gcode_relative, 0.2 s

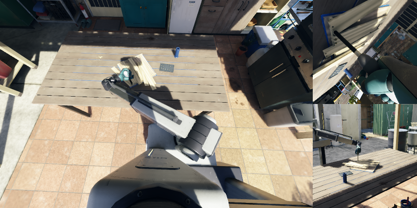R 548 374 160, 21 -97 -9, 94 23 -26, 0, tips 35 65 102, 19 31 74, 6 28 74, -8 26 69, -21 27 68. Base. Camera 9 175 884, 36 1 -93, 3 -100 0

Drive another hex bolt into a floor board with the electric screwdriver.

G91 G1 X-3.2 Y1.1 Z0.2 A-0.1 B-0.1 C-3.9 S0.0
M100 (thumb) -0.9 0.2 -0.3
